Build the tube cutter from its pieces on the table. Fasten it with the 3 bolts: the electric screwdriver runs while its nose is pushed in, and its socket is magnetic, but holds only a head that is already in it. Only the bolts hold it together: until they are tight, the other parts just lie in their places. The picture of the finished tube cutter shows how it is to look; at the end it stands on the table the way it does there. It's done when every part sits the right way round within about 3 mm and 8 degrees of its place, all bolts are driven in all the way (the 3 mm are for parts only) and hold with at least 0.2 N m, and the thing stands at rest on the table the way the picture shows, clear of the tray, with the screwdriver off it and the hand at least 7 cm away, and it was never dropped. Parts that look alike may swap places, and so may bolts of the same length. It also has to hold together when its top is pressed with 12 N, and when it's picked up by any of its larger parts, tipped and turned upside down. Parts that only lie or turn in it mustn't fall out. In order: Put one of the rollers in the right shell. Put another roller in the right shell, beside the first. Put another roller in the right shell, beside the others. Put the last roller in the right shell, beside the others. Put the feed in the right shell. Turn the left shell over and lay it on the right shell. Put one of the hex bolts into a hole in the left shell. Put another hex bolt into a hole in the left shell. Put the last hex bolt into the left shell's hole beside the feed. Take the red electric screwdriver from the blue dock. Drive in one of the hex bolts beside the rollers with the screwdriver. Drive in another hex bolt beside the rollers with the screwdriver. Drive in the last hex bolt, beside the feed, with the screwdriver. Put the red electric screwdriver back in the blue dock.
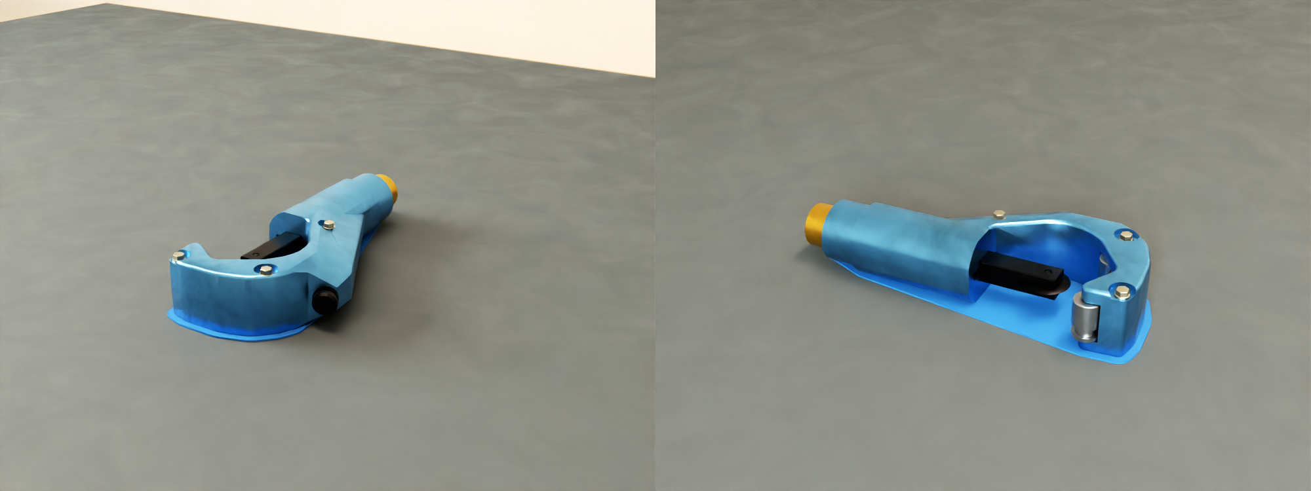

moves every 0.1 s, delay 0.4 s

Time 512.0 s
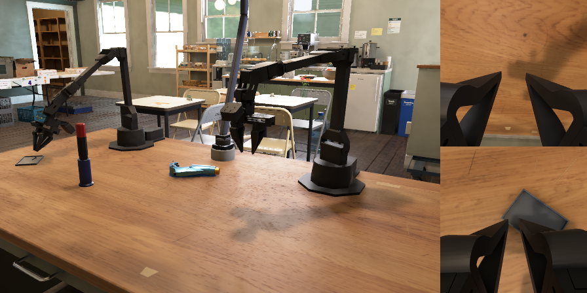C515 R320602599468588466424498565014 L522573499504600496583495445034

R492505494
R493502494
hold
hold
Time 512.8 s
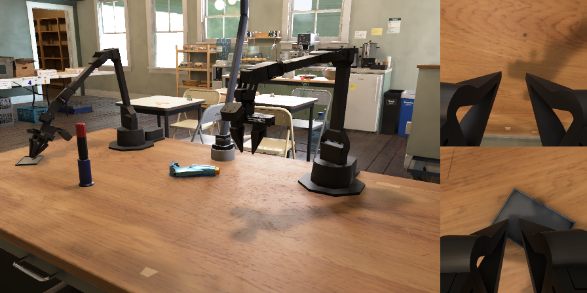C515 R316609598468588466429501570014 L522573499504600496583495445034

hold
hold
hold
hold
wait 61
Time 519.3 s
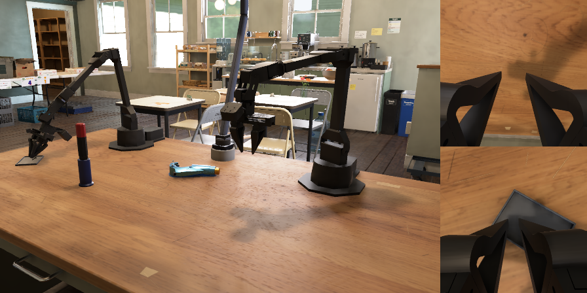C515 R316608598467588466429501570014 L522573499504600496583495445034

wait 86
R496493497498500502500
R494485495497500503500
R494480495
R496479498497499503500
R498479500497497503505
R497478501495494503500
R497480503494492503503
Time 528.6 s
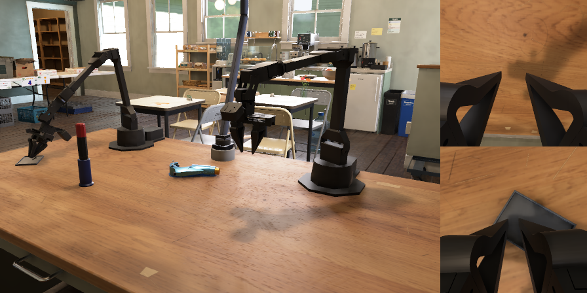C515 R316608598467588466429501570014 L522573499504600496583495445034

R497482505494490503500
R497483507493489503505
R496485508493488503500
R495487509492488502503
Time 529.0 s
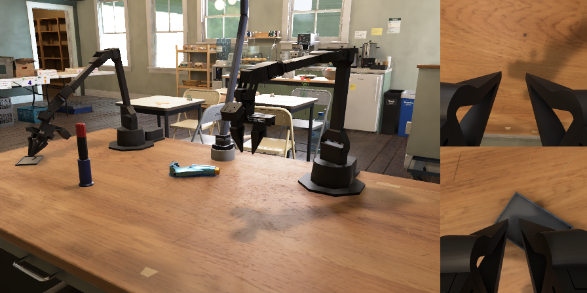C515 R316607598469588463425501566014 L522573499504600496583495445034

R494489509492486502500
R493491510492484501503
R494492512491482501500
R493492513491481501503
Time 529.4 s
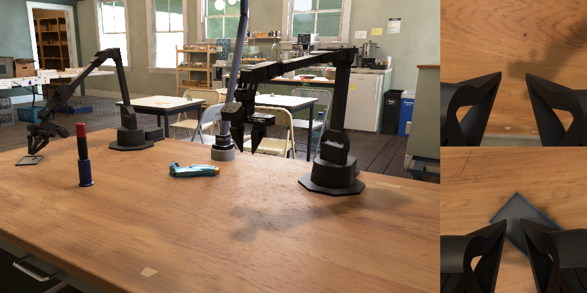C515 R315605600474585455416503554022 L522573499504600496583495445034

R492491514490480502500
R491490515490479503503
R491490516490478503500
R491490516491479503500
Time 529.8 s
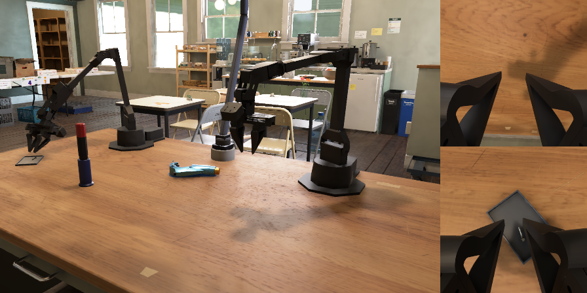C515 R315604603483582445407505536028 L522573499504600496583495445034

R492491514492482503500
R493492512494485502503
R494493508496490502500
R495494505497494502500
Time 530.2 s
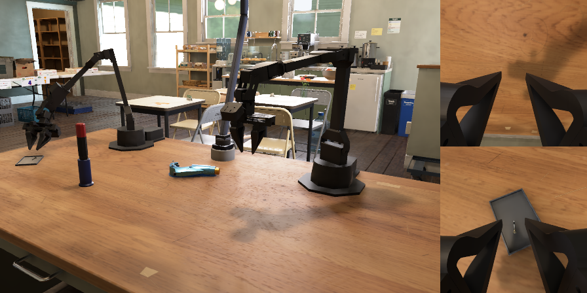C515 R314603608496576435401505512031 L522573499504600496583495445034

hold
hold
R495496500499499501500
hold
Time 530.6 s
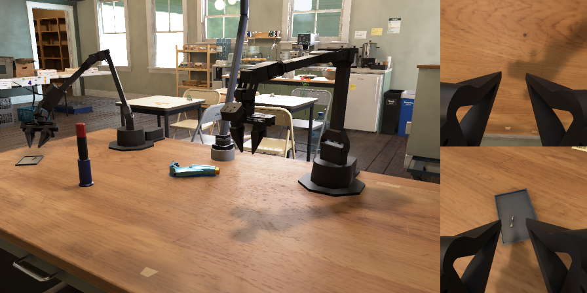C515 R313602612506572430400505496034 L522573499504600496583495445034

hold
hold
hold
hold
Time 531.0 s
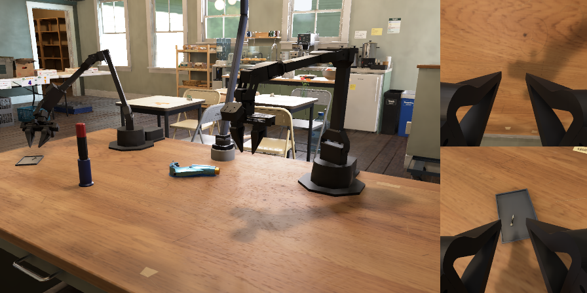C515 R313601612507571430400504494034 L522573499504600496583495445034

hold
hold
hold
hold
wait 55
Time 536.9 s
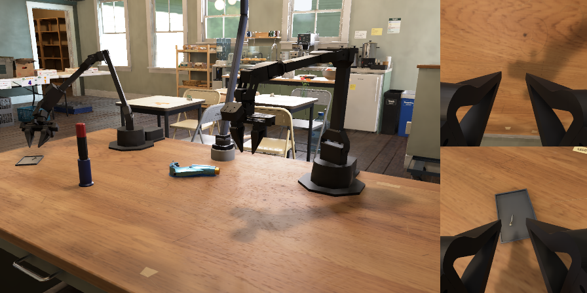C515 R313601612507571430400504494034 L522573499504600496583495445034

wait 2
R498495499499500502503
R498491498499501503500
R499488498499503503488
R500490497499508503500
R502491496499511504481
R503492495498514504500
R504497495498515504496
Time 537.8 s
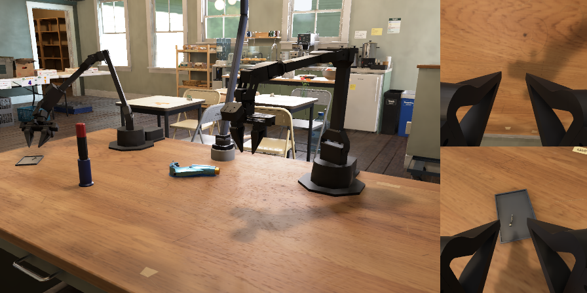C515 R312601612507571430400504494037 L522573499504600496583495445034

R504504494499512502500
R502510494500508501500
R498507492
R496505492499502501500
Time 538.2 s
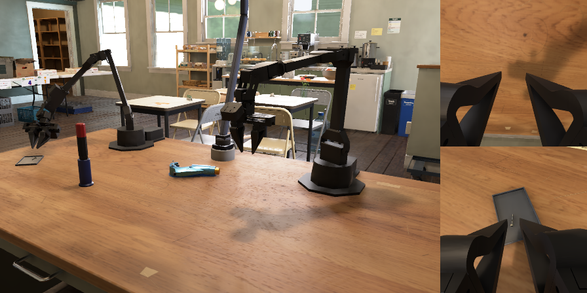C515 R314603612499571429400504506014 L522573499504600496583495445034

R496504493
R496501495499501501500
hold
hold
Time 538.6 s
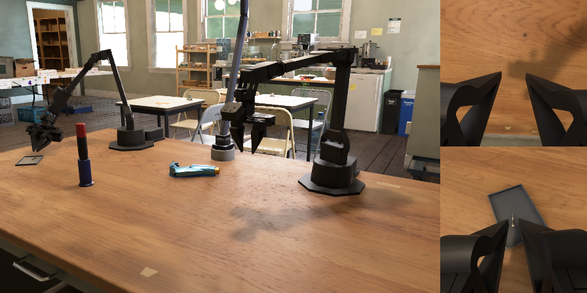C515 R314606610492571430401503514014 L522573499504600496583495445034

hold
hold
hold
hold
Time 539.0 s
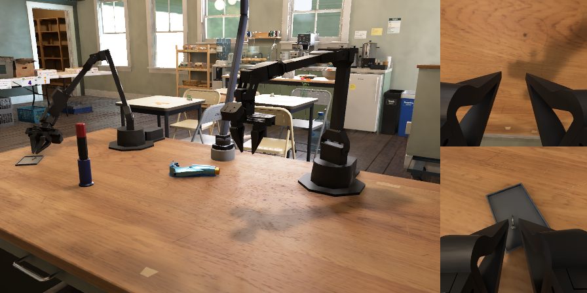C515 R314607609492570430401504515014 L522573499504600496583495445034

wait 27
R497498498
R496499498
R495500498
R495501497
R495502497500499502500
R495503496
R495503496
R495502496
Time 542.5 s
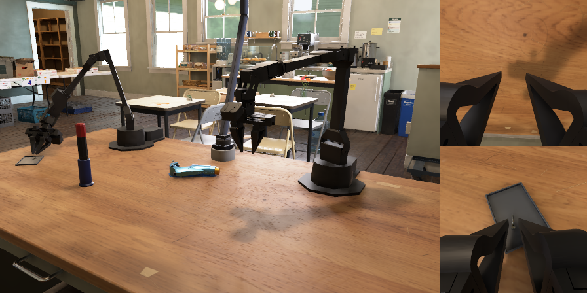C515 R314608609492571430401504515014 L522573499504600496583495445034

R495501496
hold
hold
hold
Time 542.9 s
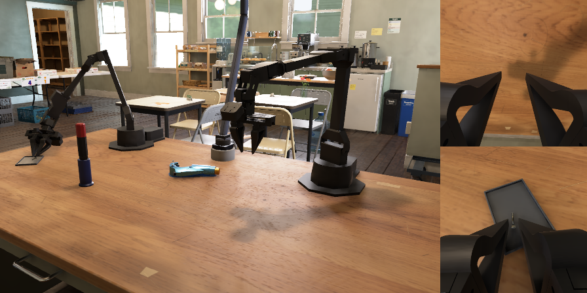C515 R314610609493571430401504514014 L522573499504600496583495445034

R496498497499499501486
hold
hold
hold
hold
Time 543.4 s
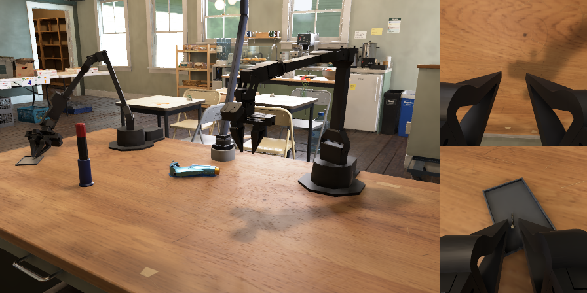C515 R314611608492571430401503514014 L522573499504600496583495445034

hold
hold
hold
hold
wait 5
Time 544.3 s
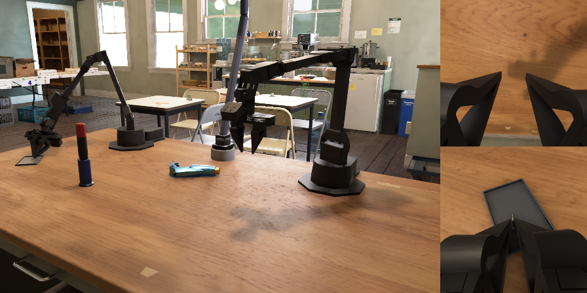C515 R314611608493570429401504514006 L522573499504600496583495445034

hold
hold
hold
hold
hold
hold
hold
hold
hold
hold
hold
hold
hold
hold
hold
hold
hold
hold
hold
R497498499
hold
hold
hold
hold
hold
R497498499500500501500
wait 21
R496492498499500502500
R493483498499500504500
R493476497
R494470497499499505500
R498465496498497506500
R505465495498495507500
R513467494499491509500
R522471492499487511500
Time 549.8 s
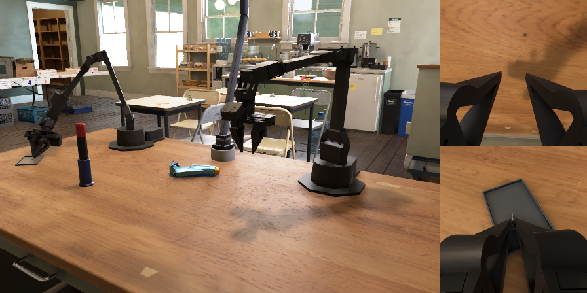C515 R313610608493571430401504514006 L522573499504600496583495445034

R530477490500482513500
R535480489500480514500
R537482488500479515500
R539482488500478515500
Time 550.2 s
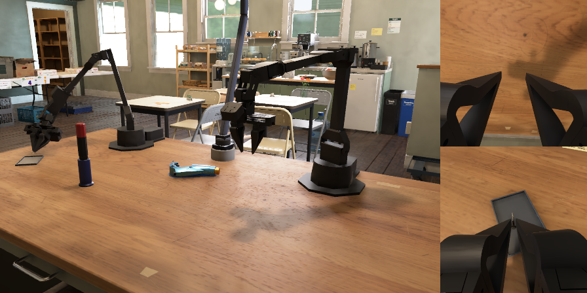C515 R316604607494571429400500508006 L522573499504600496583495445034

R539483488499478515500
R539483488499478515500
R538484489499478515500
R537485489500478515500
